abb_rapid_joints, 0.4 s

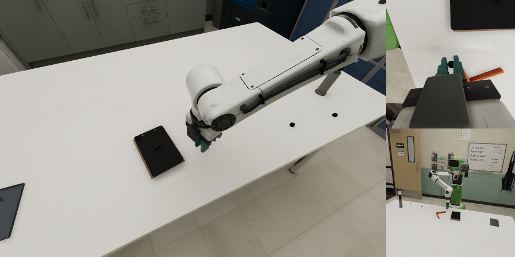R joints 47 101 -118 127 81 -61 -26, 759 17 63, 1 0 -100, 96 27 1, 16. Torso joints 359. Base. Head -25 52. Camera 510 163 513, 56 -26 -79, -42 -91 0
MoveAbsJ [46.7,100.8,-118.4,127.0,81.1,-61.1,-25.9], vmax, fine, tool0;
g_MoveTo 16.2;
Set_torso [358.7];
Set_base [0.0,0.0,0.0];
Set_head [-25.0,52.0];

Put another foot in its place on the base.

MoveAbsJ [34.7,98.9,-115.4,125.0,82.9,-64.2,-16.4], vmax, fine, tool0;
g_MoveTo 9.8;
Set_torso [354.6];
Set_head [-24.9,52.0];
